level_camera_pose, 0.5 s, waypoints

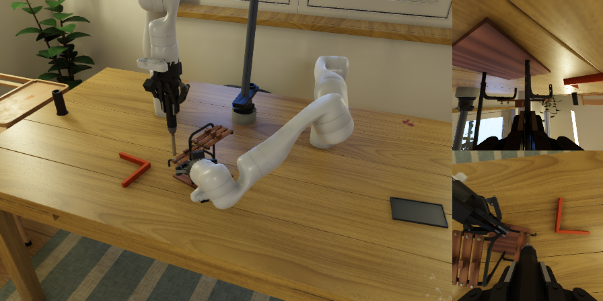R -170 549 1038, 0 100 0, -89 0 45, 30. L -110 718 977, -30 42 86, -95 0 -32, 6. Camera 814, 0 57 82, 100 1 0
R458637509500600500411500545030 L473680494470542586405500468006

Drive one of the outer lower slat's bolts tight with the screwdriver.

R457639509500600500411500545020 L473681494470543585405500467000
